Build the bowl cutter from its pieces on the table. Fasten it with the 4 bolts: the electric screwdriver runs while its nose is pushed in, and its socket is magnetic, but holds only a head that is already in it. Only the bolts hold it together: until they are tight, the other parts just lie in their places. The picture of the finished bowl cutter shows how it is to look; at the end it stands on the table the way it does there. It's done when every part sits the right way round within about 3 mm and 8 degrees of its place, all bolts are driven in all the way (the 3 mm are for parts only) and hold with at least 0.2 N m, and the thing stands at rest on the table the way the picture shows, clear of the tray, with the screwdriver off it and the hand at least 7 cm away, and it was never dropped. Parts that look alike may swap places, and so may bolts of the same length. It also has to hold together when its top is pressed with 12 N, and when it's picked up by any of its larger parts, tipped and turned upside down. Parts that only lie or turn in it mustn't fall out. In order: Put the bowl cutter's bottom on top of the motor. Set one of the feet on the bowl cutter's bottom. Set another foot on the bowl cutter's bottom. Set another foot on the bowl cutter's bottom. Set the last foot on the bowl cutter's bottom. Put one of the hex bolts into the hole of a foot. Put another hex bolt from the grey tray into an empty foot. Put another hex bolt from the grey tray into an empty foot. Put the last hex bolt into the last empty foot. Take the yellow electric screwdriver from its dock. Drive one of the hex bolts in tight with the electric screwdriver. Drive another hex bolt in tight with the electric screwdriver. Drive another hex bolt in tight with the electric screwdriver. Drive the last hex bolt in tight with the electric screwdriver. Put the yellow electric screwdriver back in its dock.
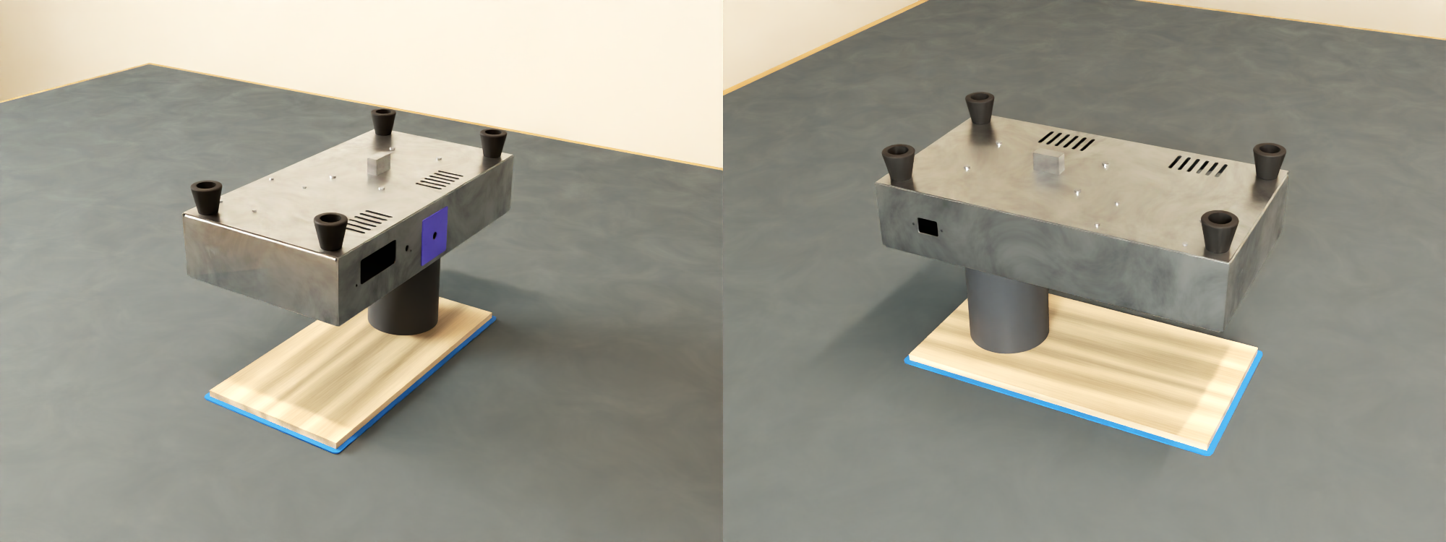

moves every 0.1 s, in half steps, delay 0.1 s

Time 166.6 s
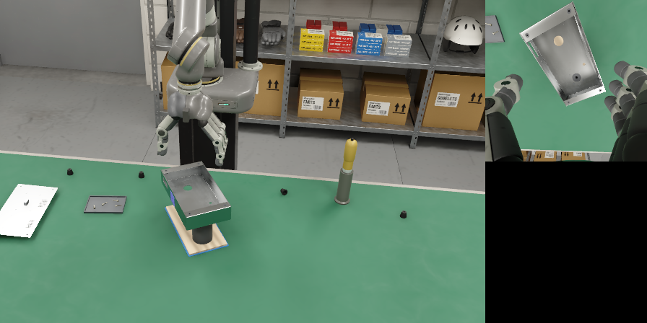C535 R470698542500600499600500492134t500421677i530578678m500578678r470578678e472587633

R402522509t500499500
R403522507t500500499
R405524508
R406524509
R405524508
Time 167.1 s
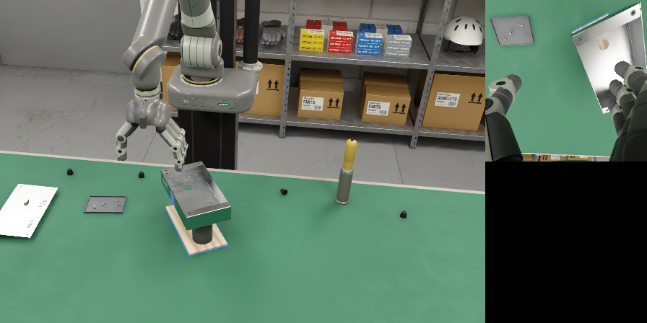C535 R443704544500600499600500492134t500420676i530578678m500578678r470578678e465588631

R401522506499498502500
R403522507
R403522507
R403522507
R403522507
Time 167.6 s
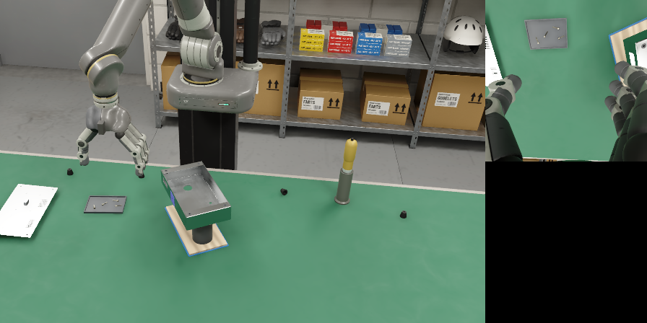C535 R416711546500600499600500493135t500420676i530578678m500578678r470578678e455592625

R405524508
R405524508e461524475
R404522510499498502500
R404522510
R401524511
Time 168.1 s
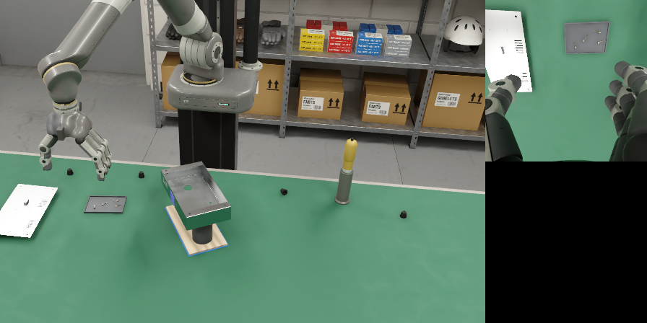C535 R390717549500600499600500494135t500420675i530578678m500578678r470578678e444598619

R402524509
R405524508
R408528508
R408534508499498502500
R413540506
